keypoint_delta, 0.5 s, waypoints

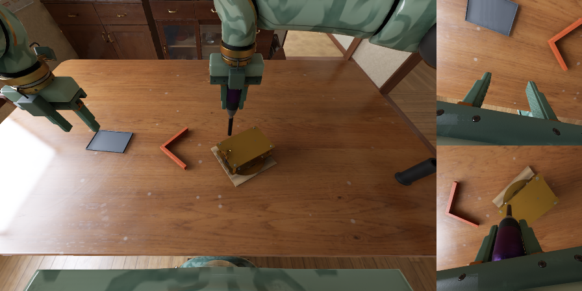R 38 303 346, 0 100 0, 100 0 0, 34. L -337 311 275, 1 100 0, 100 -1 0, 60. Base. Head 0 55. Camera 533, 0 82 57, 100 0 0

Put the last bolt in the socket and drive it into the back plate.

R470514482534501500466501501 L500500500 B500500500
